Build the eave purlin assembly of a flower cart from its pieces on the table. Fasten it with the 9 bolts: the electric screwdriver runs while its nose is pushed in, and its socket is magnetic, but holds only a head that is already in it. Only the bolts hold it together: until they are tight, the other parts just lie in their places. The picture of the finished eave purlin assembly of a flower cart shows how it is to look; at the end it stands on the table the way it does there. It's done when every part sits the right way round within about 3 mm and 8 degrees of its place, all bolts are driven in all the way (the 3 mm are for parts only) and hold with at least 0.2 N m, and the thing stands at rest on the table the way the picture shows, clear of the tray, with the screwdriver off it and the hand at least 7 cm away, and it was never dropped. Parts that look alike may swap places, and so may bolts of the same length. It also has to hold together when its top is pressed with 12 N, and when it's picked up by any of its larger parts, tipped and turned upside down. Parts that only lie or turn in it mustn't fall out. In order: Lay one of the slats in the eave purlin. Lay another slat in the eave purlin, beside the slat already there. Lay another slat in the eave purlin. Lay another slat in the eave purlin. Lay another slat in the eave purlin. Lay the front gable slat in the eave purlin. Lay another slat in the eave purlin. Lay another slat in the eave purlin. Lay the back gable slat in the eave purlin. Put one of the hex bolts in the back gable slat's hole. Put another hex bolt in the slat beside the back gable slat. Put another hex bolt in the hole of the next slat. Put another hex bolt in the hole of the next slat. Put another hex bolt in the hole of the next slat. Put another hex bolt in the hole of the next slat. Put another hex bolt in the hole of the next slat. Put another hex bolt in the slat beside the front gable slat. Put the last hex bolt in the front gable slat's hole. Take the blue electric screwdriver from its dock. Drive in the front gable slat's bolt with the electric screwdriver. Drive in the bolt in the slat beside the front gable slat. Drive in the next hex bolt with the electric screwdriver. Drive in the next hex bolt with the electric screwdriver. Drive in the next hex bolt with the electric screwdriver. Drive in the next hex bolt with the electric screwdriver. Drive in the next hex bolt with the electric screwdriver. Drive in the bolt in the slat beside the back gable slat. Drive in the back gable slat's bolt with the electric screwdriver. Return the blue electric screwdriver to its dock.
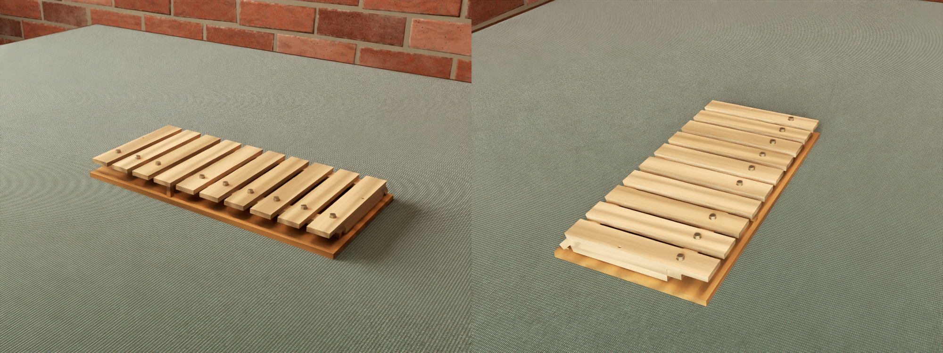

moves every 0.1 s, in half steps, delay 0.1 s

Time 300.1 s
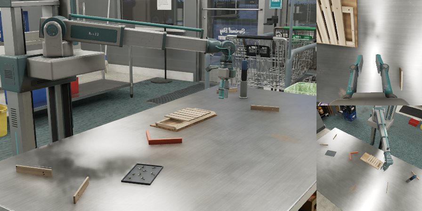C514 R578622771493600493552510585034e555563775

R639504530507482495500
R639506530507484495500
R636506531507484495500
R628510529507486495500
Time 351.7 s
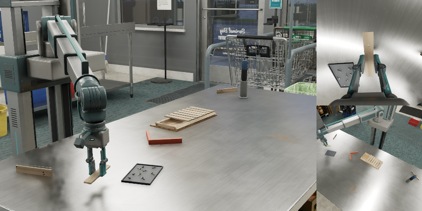C514 R450632569501600501406500535023e441572590

R552484630505546498500
R552486630504546500500
R556488632504546500500
R556490632504546500500
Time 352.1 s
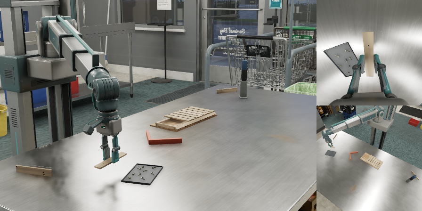C514 R459630590502600502419500558023e447569609

R555494634505546498500
R553496634505546498500
R550496631505546498500
R551494629504546500500
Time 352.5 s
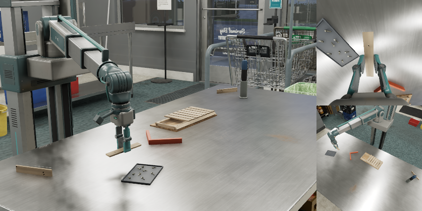C514 R468629612503600504436499577023e454568629

R554492631506546501500
R558494633506546501500
R558494633506546501500
R559496631506546501500
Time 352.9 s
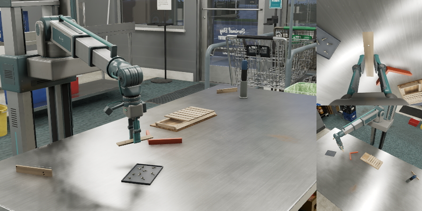C514 R476628633504600506458497591023e460566648

R556498632506546501500
R553500633506546501500
R552502636506546501500
R550502635506546501500
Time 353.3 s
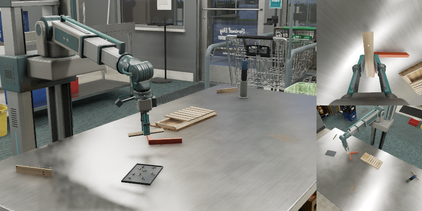C514 R485627654505600507482494598023e466566666

R551500634506548501500
R552498630508548502500
R553498628508546502500
R555500629508546502500
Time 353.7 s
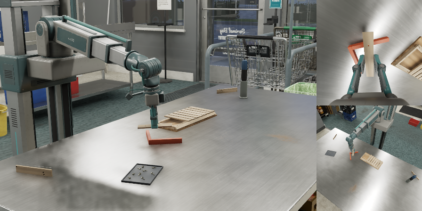C514 R494627676507599509509491599023e471566685

R552504632508546502500
R550508635508546502500
R553510637508546502500
R555512634507546503500
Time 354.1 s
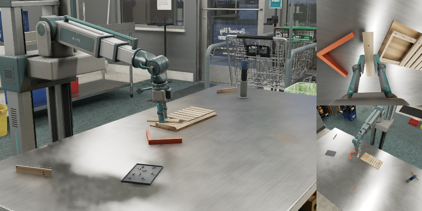C514 R502628697508599511534487593023e477566702

R553514624507542503500
R546516611507538503500
R535514593506532501500
R526512570504526500500
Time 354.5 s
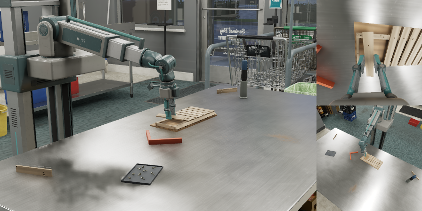C514 R511630717509599512555485582023e483568719

R515512547504518500500
R507512528
hold
R500504504
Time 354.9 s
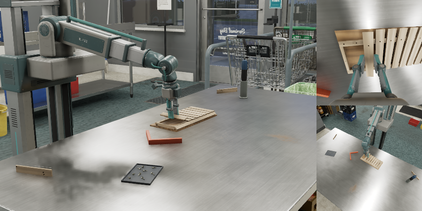C514 R513632725510599513563483576023e485570727

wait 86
R499502502
R499506502
R499510502
R500512500
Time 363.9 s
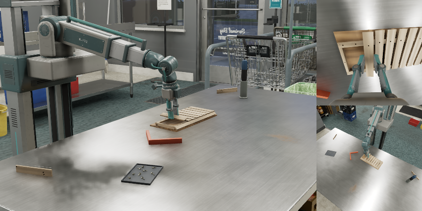C514 R513633725510599514563483576023e485570727

R498512499
R499510497
R499508497
R501506498
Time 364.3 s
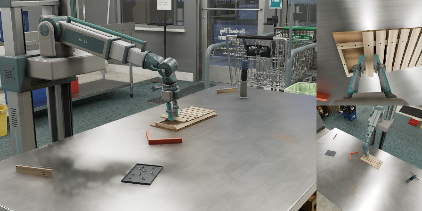C514 R513635725510599514563483576023e485572727

R500504500
hold
hold
hold
hold
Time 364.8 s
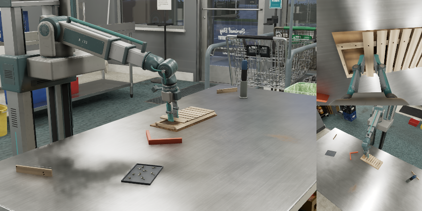C514 R513636725510599514563483576023e485573727

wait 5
R500502500500500500515
R500502500500500500506
hold
R500500500
hold
hold
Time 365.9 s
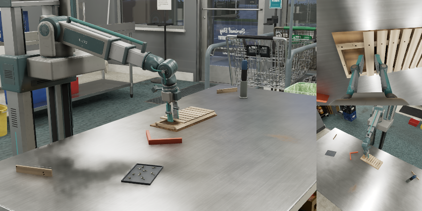C514 R513636725510599514563483576029e485573727

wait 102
R499496497500502500500
R496482494499504502500
R487466480499508502500
R467458457500522504500
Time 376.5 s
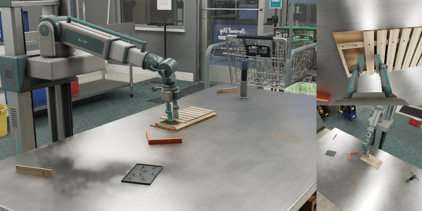C514 R513634724510599513564483575029e485572727

R444456433502538505500
R425462412503552508500
R413468400503558508500
R409474394502562510500
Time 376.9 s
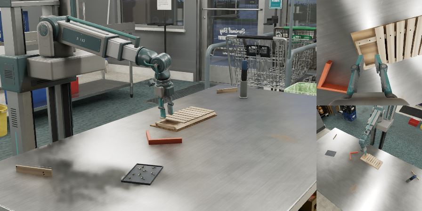C514 R504627714509599512578485561029e479566720

R408478391502562510500
R408482387502564510500
R408486382502564510505
R407490379502564510500
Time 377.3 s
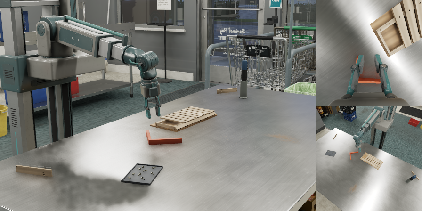C514 R489624696509599511595488530029e467563707

R409492380501564512500
R411496386499564511500
R411498390500564509500
R408498393500564509500
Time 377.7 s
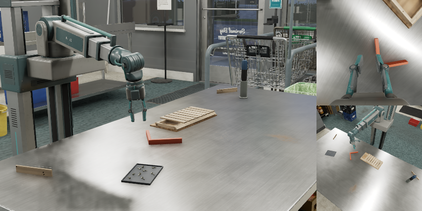C514 R475623677507599509600494494034e455561692

R402496395500564509500
R403496397500564509500
R407496399498564508500
R408498395498564508500
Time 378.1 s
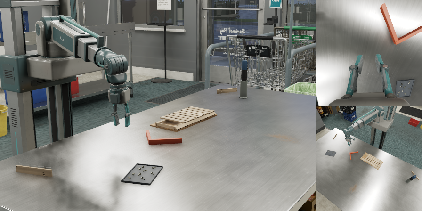C514 R459622660506600508591498460034e444561678

R406500392498564508500
R402502390499564506500
R400500389499564506500
R405500389499564506500
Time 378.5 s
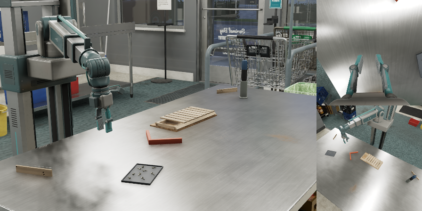C514 R444622643504600506571501430034e433561664

R410500387499564506500
R416502386499564506500
R416502386497564505500
R413504386497564505500
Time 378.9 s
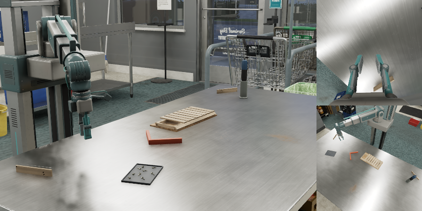C514 R429622625503600504542502409034e421561648

R409504389497566505500
R407506390497566505500
R407506390497564505500
R412510397496560505500
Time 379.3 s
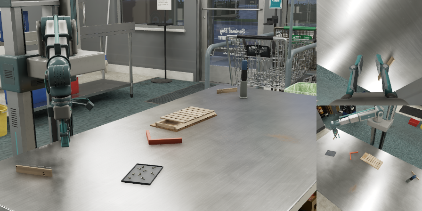C514 R415623607502600502507502400034e410562632

R419512405496554503500
R434516421496546503500
R448518437499536502500
R467518457499524502500
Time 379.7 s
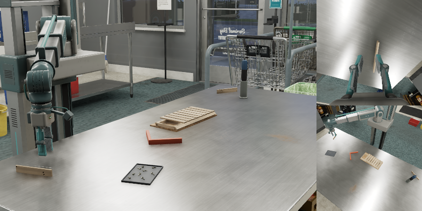C514 R402625592501600500477501403034e399564617

R481516475499514502500
R492510489
hold
hold
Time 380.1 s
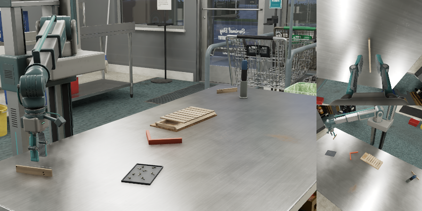C514 R399627588500600500469500405034e396566612

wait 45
R498502499500500500483
R491506500
R483512503
R477516507
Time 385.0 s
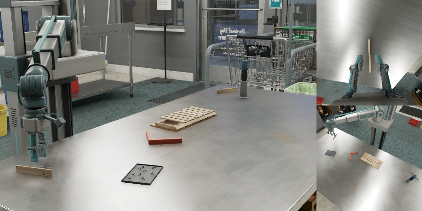C514 R399627588500600500469500405030e396566612

R474520507
R474522507
R478524505
R485530504
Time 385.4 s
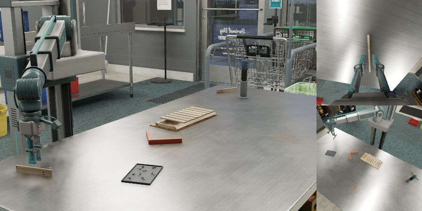C514 R395630589500600500469500405017e393569613

R493532501
R496534498
R496528494
R495518491
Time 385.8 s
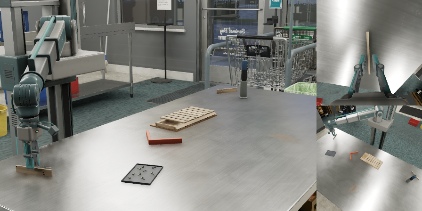C514 R393635589500600500469500405017e391573613

R496512489
R497506488
R498504490
R497504492
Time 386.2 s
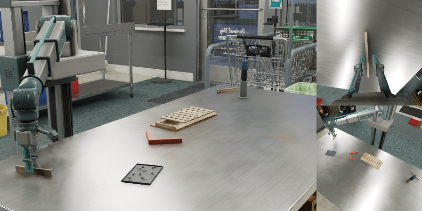C514 R392638587500600500469500405017e391576612

R497504496
R498504499
R500502500500500500521
R500502500
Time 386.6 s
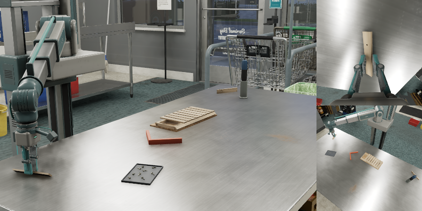C514 R392638586500600500469500405017e390576611

hold
hold
R500502500
R501508498
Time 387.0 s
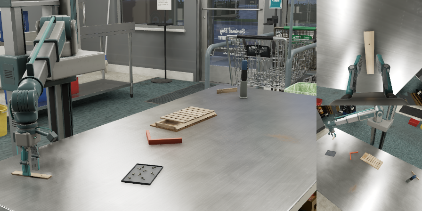C514 R392639586500600500469500405038e390576611

R499512497
R500512496
R499510497
R501506498
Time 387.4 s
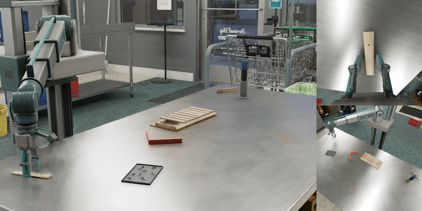C514 R392640586500600500469500405038e390578610

R500504500
R500502500500500500482
hold
hold
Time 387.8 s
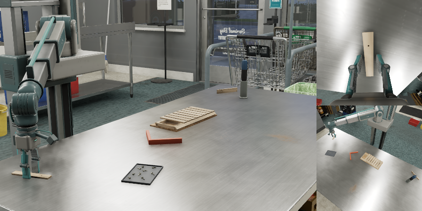C514 R392641586500600500469500405038e390578610

hold
hold
hold
R500500500500500500496
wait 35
R502494501
R506480505500498500500
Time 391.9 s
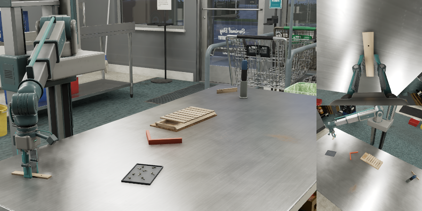C514 R392641586500600500469500405023e390578610

R520466519501488498500
R542460542501474498500
R564462569501458498500
R582466591502446496500
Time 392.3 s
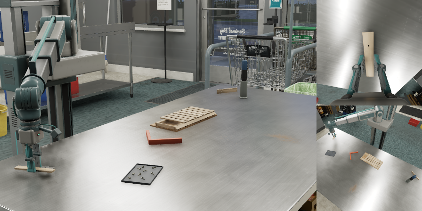C514 R396636589501600500476500403023e392575612

R590470604502440496500
R592476609504436495500
R592482609504436495500
R593486612503436495500
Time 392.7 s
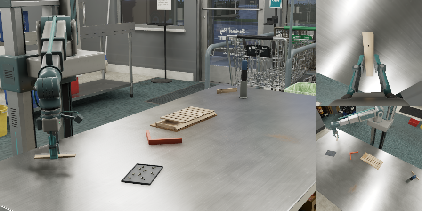C514 R410631606502600502509502400023e403570627

R596488613503436495500
R595488611503436495500
R592490607503436495500
R588490603501436494500
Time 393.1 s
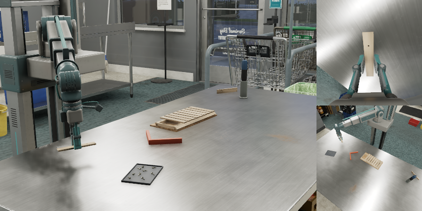C514 R425629624503600504544502410023e415568643

R587492605502436492500
R589492605502436492500
R592494607502436492500
R594496608501436494500
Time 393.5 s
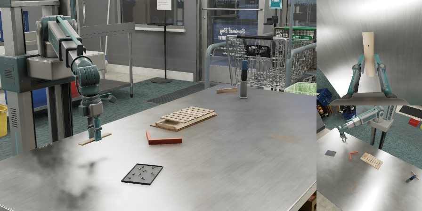C514 R440628640505600506573500431023e426566658

R593496610499436493500
R589496610500436491500
R589498610500436491500
R591498611500436491500
